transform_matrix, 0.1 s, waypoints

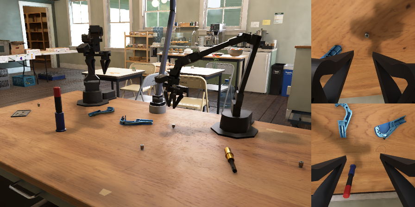R 314 -151 264, -1 4 -100, -4 100 4, 66. L 196 199 116, 18 -9 -98, 41 91 -1, 36. Camera 1244 776 450, -81 -52 -26, -54 84 0
right matrix: -0.999 -0.036 -0.007 0.314 -0.036 0.999 0.038 -0.151 0.006 0.038 -0.999 0.264; gripper: 0.066
left matrix: -0.896 0.405 0.181 0.196 0.394 0.914 -0.093 0.199 -0.203 -0.012 -0.979 0.116; gripper: 0.036

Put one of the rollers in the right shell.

left matrix: -0.843 0.491 0.222 0.180 0.476 0.871 -0.122 0.217 -0.253 0.003 -0.968 0.075
